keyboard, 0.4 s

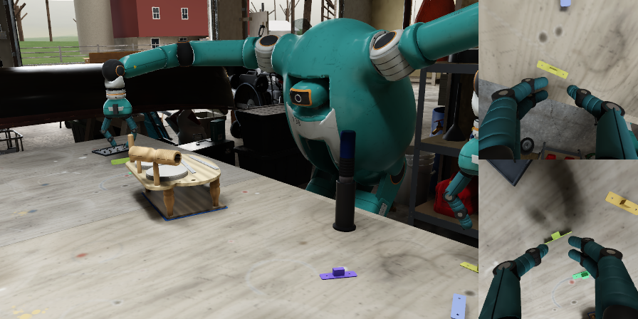R -401 312 1393, 0 100 1, 99 0 11, 30, tips 0 -24 145, 12 23 147, -12 23 147. L 393 303 658, 0 100 0, -81 0 58, 29, tips 0 22 143, 12 -23 145, -12 -23 145. Base. Camera 383, -1 26 96, 100 3 0

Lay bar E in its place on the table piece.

R> a3 f9 w2 q1 z4 thumb 0 -1 0 L> d7 f17 s6 x1 thumb 0 14 6 index 0 -9 3 middle 0 -9 3
